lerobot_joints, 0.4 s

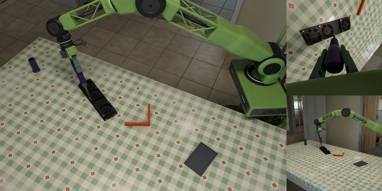R joints 6 58 57 22 84 -45, 1044 -10 181, -25 40 -88, -48 74 47, 37. Torso joints 605. Base. Camera 755 890 1084, -3 -62 -78, -100 5 0
{"j1.pos": 5.8, "j2.pos": 58.4, "j3.pos": 56.5, "j4.pos": 21.8, "j5.pos": 83.6, "j6.pos": -44.9, "grip.pos": 36, "t1.pos": 605.0, "forward.pos": 0.0, "left.pos": 0.0, "turn_left.pos": 0.0}

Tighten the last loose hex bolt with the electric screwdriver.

{"j1.pos": 4.8, "j2.pos": 56.4, "j3.pos": 56.5, "j4.pos": 17.5, "j5.pos": 81.9, "j6.pos": -42.4, "grip.pos": 26, "t1.pos": 605.3, "forward.pos": 0.0, "left.pos": 0.0, "turn_left.pos": 0.0}
